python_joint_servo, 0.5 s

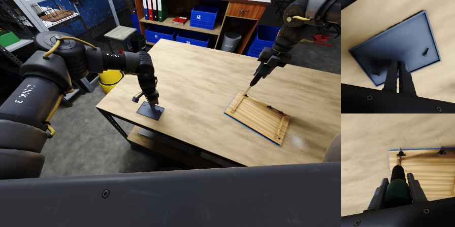R joints 116 39 -137 62 -74 31 -38, 602 -504 188, 0 0 -100, -54 -84 0, 36. L joints 93 8 -114 85 -67 5 103, 540 86 21, 0 1 -100, 90 43 0, 6. Torso joints 661. Base. Camera 121 -4 584, 54 -3 -84, -5 -100 0
right.servo_j([2.030, 0.676, -2.383, 1.074, -1.283, 0.547, -0.667])
right.gripper.move(0.036)
left.servo_j([1.629, 0.136, -1.991, 1.488, -1.166, 0.087, 1.806])
left.gripper.move(0.006)
torso.move(0.661)
base.move(0.000, 0.000, 0.000)

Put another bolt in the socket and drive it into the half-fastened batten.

right.servo_j([2.010, 0.678, -2.380, 1.074, -1.270, 0.536, -0.661])
right.gripper.move(0.001)
left.servo_j([1.617, 0.147, -1.991, 1.510, -1.163, 0.067, 1.815])
left.gripper.move(0.000)
